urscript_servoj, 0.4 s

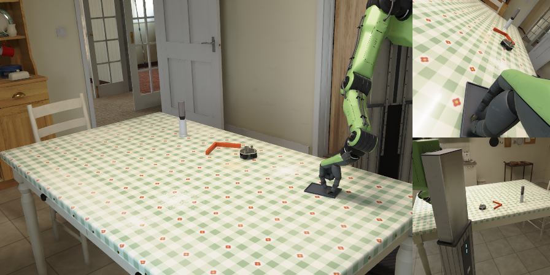R joints 17 27 50 -96 139, 345 -483 31, 2 -4 -100, -89 -46 0, 9, tips 15 30 125, 15 64 125, 7 43 74, -10 40 66. Torso joints 844. Base. Camera 1615 -1083 686, -94 13 -32, 15 99 -5
servoj([0.2906, 0.4641, 0.8687, -1.6814, 2.4180])
rq_move(231)
set_thumb([0.015, 0.030, 0.125])
set_index([0.015, 0.064, 0.125])
set_middle([0.007, 0.043, 0.074])
set_ring([-0.010, 0.040, 0.066])
set_torso([0.844])
set_base([0.000, 0.000, 0.0000])

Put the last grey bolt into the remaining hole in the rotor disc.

servoj([0.3459, 0.4578, 0.7447, -1.6266, 2.3859])
set_base([0.000, 0.000, -0.0001])
